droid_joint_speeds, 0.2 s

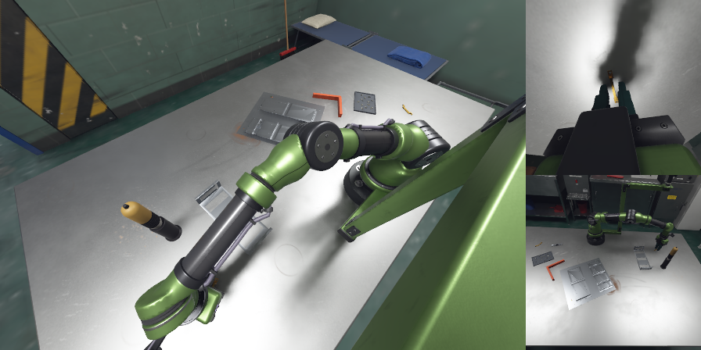R joints -62 68 44 54 -67 85 136, 101 569 16, 0 0 -100, -89 -45 0, 20. Camera 31 455 531, 39 -35 -85, -66 -75 0

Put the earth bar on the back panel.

[-0.01, 0.03, -0.01, -0.01, 0.00, -0.03, 0.01, 0.79]
